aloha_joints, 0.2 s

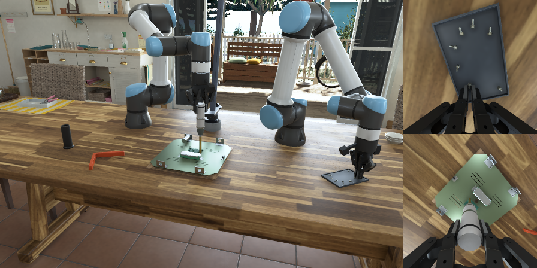R joints 41 8 99 107 90 -2, 370 34 989, 1 0 -100, 68 -73 0, 35. L joints -56 8 136 144 90 56, 388 672 788, 0 0 -100, -92 -38 0, 5. Camera 1522 347 1338, -90 -24 -37, -26 96 1
[-0.984, 0.139, 2.368, 2.508, 1.570, 0.981, 0.06, 0.724, 0.135, 1.735, 1.874, 1.570, -0.030, 0.41]

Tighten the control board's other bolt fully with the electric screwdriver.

[-0.983, 0.142, 2.370, 2.513, 1.570, 0.982, 0.08, 0.726, 0.140, 1.744, 1.883, 1.575, -0.028, 0.27]
